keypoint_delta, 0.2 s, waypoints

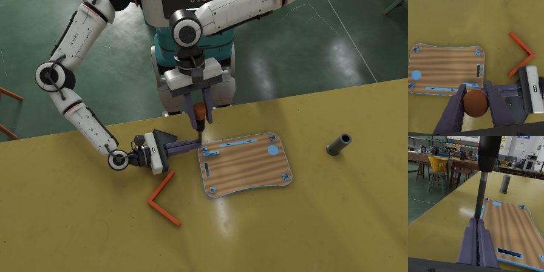R -22 801 359, 92 23 32, 33 0 -94, 1. L -5 626 351, 13 94 -33, -93 0 -38, 35. Base. Camera 871, 0 90 44, 100 0 0

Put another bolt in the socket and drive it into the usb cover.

R500500500502499496499499505 L504500502496500506482500487 B500500500
